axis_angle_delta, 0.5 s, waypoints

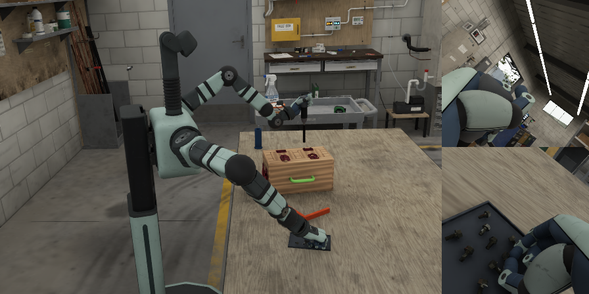R 472 -388 1, 16 26 -95, 95 -30 7, 0, tips 15 34 90, 15 46 92, 5 36 62, -8 34 56. L 698 137 399, 76 -58 31, -51 -82 -27, 0, tips 33 -53 86, 17 -31 67, 5 -27 63, -7 -24 58. Base. Camera -135 -1635 892, 20 92 -34, 97 -23 -5

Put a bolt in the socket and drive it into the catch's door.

right position: -0.1 0.0 -0.4; rotation: -0.05 0.99 0.10 0.3; thumb: 0.0 0.2 -0.2; index: 0.1 -0.5 -0.3; middle: 0.0 0.0 -0.4; ring: 0.0 0.0 -0.4
left position: 0.1 -0.1 0.0; rotation: -0.54 0.83 -0.13 0.3; thumb: -0.3 -1.1 -0.6; index: 0.1 -0.5 -2.4; middle: 0.1 -1.1 -1.9; ring: 0.1 -1.3 -1.6
base: 0.0 0.0 0.0
